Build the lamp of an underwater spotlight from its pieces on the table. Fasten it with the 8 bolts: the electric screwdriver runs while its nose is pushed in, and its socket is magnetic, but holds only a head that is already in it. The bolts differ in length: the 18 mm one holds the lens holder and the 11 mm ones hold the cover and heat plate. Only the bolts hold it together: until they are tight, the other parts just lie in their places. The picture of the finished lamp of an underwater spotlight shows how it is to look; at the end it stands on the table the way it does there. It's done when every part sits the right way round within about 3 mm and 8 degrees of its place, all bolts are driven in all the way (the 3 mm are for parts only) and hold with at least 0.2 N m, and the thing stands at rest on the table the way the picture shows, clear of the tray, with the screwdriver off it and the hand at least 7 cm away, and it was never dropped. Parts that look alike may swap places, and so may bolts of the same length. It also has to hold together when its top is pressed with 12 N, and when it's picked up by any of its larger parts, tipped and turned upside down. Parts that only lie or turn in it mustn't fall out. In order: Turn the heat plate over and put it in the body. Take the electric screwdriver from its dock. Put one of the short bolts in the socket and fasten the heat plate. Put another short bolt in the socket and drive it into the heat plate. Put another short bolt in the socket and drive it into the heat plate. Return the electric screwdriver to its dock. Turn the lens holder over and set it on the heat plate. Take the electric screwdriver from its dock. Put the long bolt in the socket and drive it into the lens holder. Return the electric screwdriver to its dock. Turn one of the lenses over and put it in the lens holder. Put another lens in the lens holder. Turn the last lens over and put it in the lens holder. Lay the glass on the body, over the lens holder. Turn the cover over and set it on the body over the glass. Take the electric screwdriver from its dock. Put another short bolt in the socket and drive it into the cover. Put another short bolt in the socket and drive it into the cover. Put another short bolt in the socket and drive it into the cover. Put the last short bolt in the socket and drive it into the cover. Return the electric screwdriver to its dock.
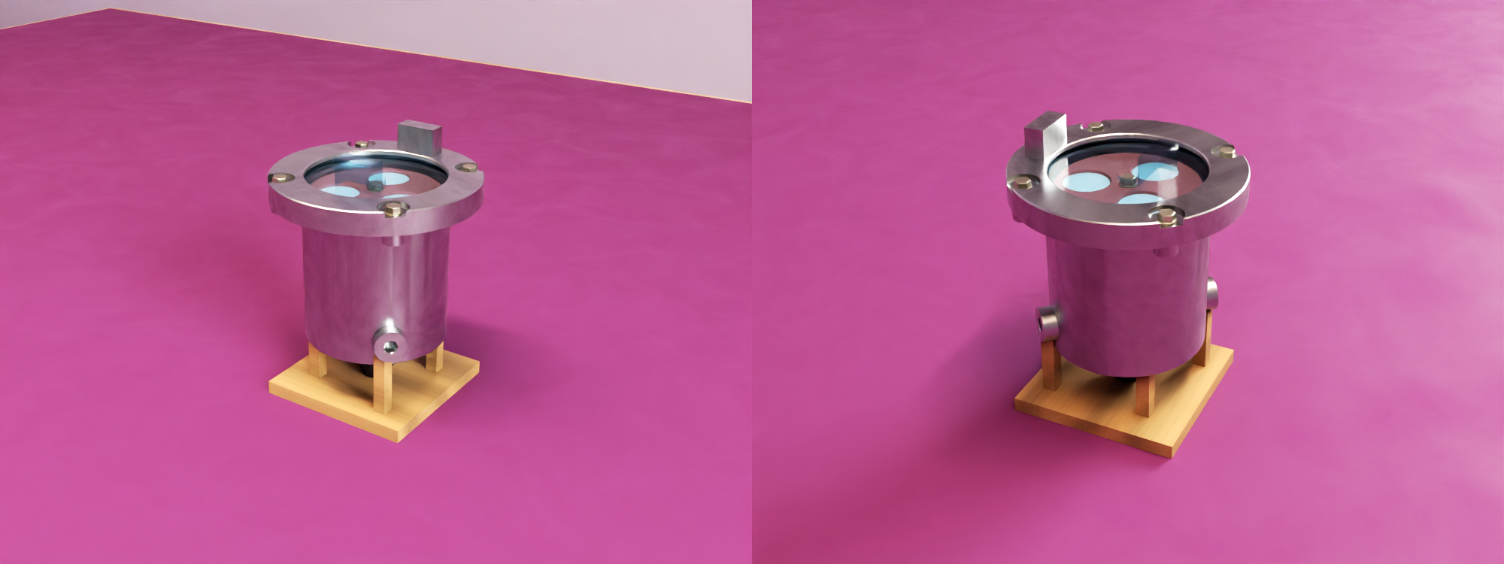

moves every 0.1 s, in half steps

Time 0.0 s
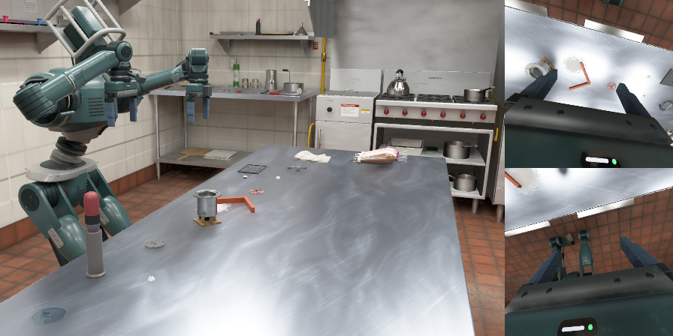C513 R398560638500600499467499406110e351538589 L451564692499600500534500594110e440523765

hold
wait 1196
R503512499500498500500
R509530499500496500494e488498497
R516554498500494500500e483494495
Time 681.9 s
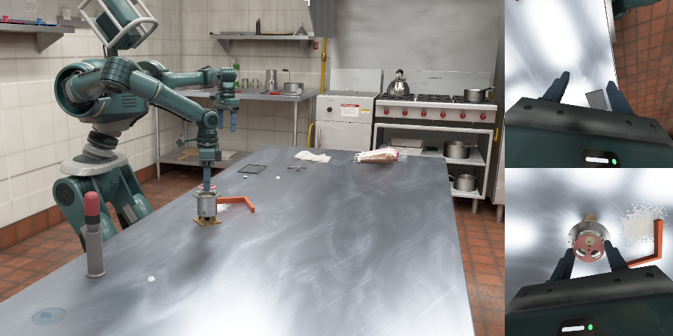C513 R463609633499600500493500600055e406520599 L473583753500600500435499576069e449535824

hold
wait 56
R500502500
R501506498
R501510498
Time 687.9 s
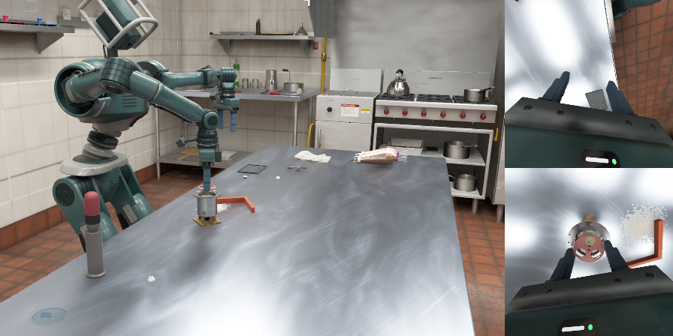C513 R463610633499600500493500600055e406520599 L473583753499600500435499576069e449535824

R500512500
R500512500
R500510500
R500510500
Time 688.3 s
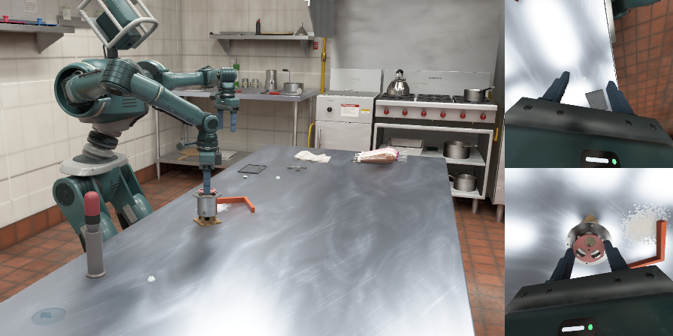C513 R463612633499600500493500600055e407522599 L473583753499600500435499576069e449535824

R500510500
R501508498e498516495
R501506498
R498506499e496516494
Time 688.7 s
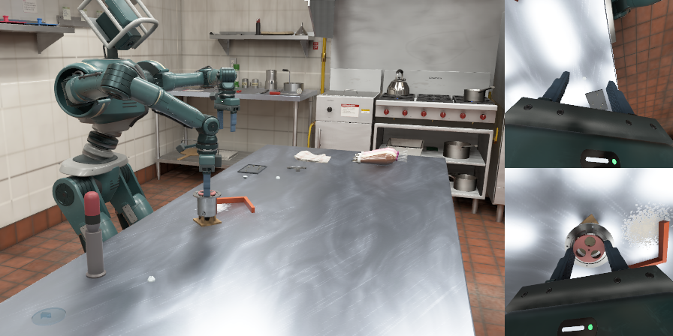C513 R463614633498600500493500600055e406524599 L473583753499600500435499576069e449535824

R500504500 Le499494502
hold
R500500500
hold
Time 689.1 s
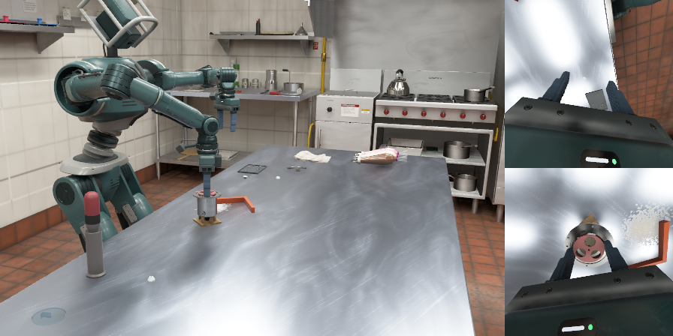C513 R463614633499600500493500600055e406524598 L473583753499600500435499576069e449534824

hold
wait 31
R500500500500500500514
R500500500500500500506
hold
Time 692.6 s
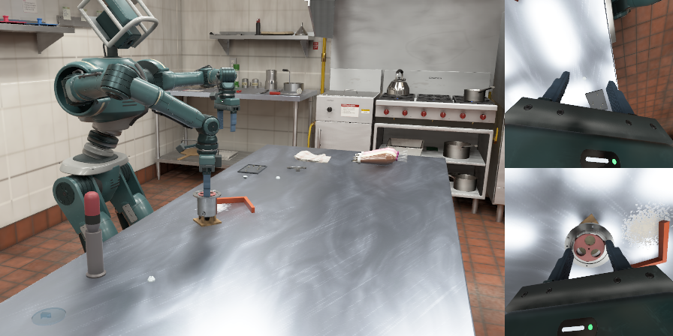C513 R463614633499600500493500600061e407524598 L473583753499600500435499576069e449534824

hold
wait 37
R500496500500500500493
hold
R500498500500502500493
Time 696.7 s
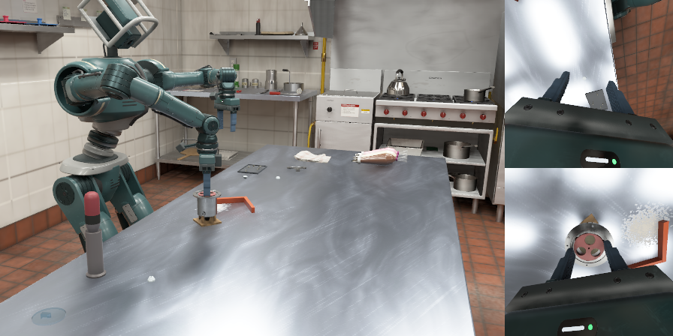C513 R463613633499600500493500600050e406524598 L473583753499600500435499576069e449534824

R500500500500502500494
R500500500500500500500
R500500500500500500493
hold
